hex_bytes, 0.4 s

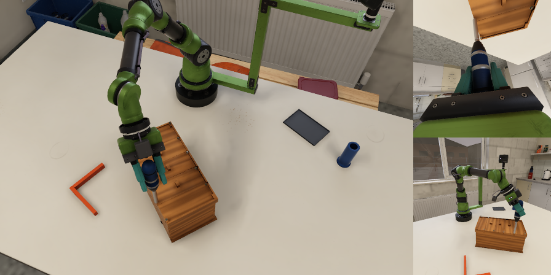R -121 717 378, 24 79 -57, 91 1 41, 38. Camera 1014, 1 82 58, 100 -1 0

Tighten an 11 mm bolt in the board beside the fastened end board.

8197FF825800800800B2D
